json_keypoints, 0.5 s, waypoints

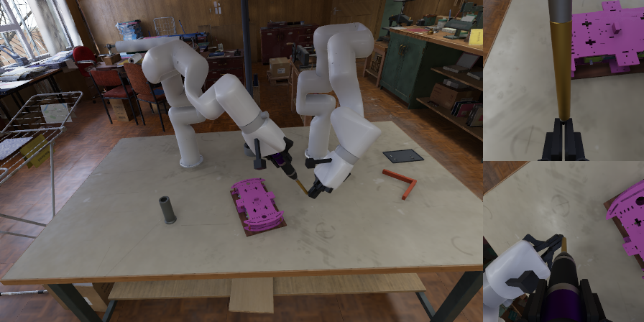R 518 88 292, -9 51 -86, -37 -82 -45, 31. L 498 209 135, 13 -58 -80, -98 -18 -2, 2. Camera 1165 10 724, -83 -6 -55, -2 100 -8
{"right": {"points": [528.7, 26.5, 395.1, 527.5, 108.4, 303.7, 508.7, 66.7, 280.9]}, "left": {"points": [482.7, 278.5, 231.1, 487.2, 206.5, 134.5, 508.8, 210.5, 135.1]}}

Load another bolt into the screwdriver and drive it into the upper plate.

{"right": {"points": [528.6, 26.2, 395.8, 523.9, 94.7, 296.9, 512.0, 80.4, 289.6]}, "left": {"points": [481.0, 277.2, 232.5, 486.5, 205.4, 136.0, 506.1, 209.0, 136.5]}}
